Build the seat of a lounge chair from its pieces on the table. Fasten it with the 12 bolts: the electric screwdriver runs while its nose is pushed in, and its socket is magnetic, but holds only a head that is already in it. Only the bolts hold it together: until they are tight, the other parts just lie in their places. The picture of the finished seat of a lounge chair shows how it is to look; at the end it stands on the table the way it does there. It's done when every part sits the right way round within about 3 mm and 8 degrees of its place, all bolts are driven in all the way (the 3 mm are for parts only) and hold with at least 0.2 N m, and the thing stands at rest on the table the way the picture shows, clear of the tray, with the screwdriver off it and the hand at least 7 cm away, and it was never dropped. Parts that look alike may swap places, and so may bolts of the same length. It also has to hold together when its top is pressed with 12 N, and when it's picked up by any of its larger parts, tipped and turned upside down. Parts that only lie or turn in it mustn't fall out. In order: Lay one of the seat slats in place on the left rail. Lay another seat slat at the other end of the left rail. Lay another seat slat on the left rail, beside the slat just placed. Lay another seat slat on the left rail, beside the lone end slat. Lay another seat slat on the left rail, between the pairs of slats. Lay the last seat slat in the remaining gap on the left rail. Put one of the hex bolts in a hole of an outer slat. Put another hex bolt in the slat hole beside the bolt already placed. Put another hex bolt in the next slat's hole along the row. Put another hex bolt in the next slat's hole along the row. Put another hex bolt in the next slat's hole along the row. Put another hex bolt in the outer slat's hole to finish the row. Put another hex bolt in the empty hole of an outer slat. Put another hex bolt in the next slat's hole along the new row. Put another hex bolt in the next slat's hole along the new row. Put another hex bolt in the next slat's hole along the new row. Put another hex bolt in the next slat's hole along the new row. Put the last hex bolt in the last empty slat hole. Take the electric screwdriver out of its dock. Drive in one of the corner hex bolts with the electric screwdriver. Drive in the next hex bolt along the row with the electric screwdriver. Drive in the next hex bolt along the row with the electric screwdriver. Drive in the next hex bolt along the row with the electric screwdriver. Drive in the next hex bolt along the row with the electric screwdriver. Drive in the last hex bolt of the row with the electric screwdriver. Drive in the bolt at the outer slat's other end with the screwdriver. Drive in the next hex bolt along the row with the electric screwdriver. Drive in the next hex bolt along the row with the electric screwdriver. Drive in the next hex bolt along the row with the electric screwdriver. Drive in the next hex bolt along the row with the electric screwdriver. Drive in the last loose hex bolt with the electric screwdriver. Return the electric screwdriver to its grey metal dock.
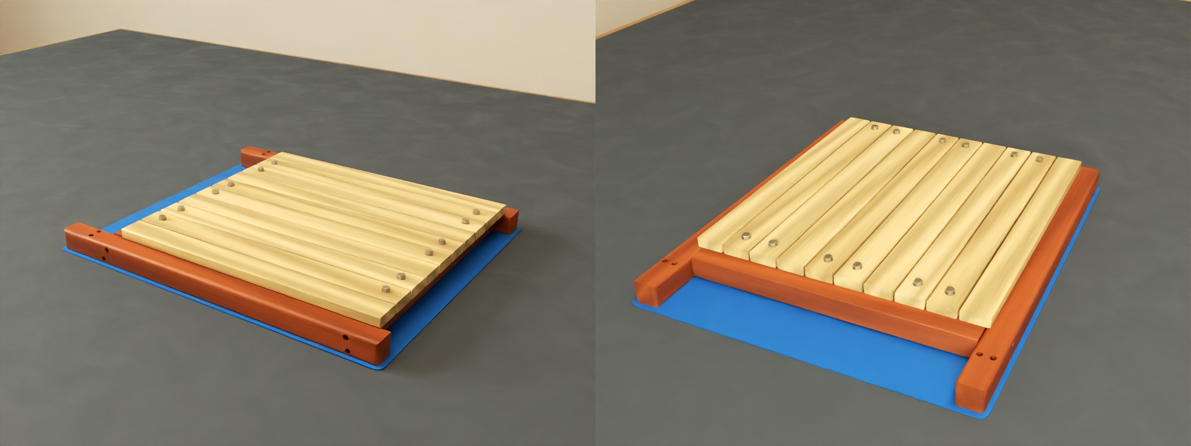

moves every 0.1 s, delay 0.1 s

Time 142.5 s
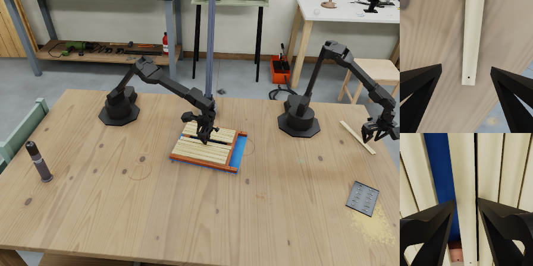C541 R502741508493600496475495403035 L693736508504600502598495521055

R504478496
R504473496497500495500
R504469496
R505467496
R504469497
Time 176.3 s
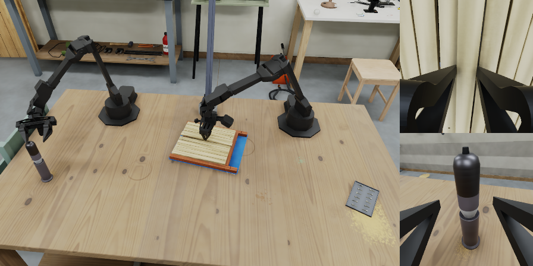C541 R335709471530529409405498468060 L502739515495600497535505594021

hold
hold
L495493501499500502500
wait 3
L495491501
L495489500500500503500
L494487500499500504515
L494486499
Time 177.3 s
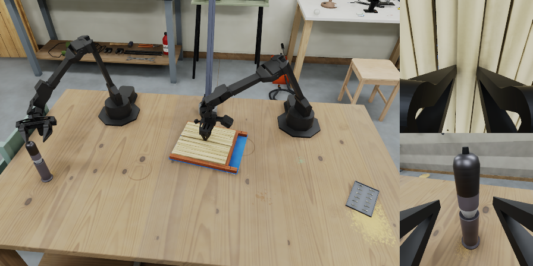C541 R335709471530529409405498468060 L502740516495600497535505594021

L494486499499500504505
L495485499
L494482498499500504500
L494476497499500505500
L498473495
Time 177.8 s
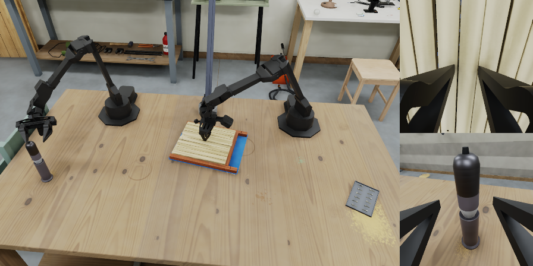C541 R335709471530529409405498468060 L502740516495600497535505594026

L507473493499500505500
L520475490499500504494
L535483486
L544488484499499502493
L548489483498499502500
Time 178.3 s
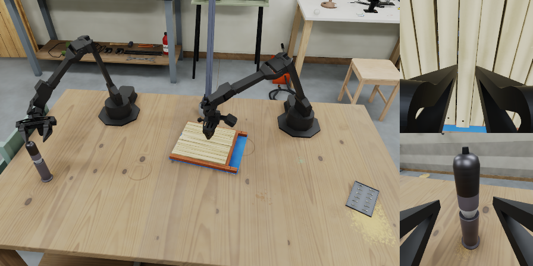C541 R335709471530529409405498468060 L509737514495600497535505593016

L550490484498500501494
L551491485
L549493486498500501500
L542495487
L531499490499500501500
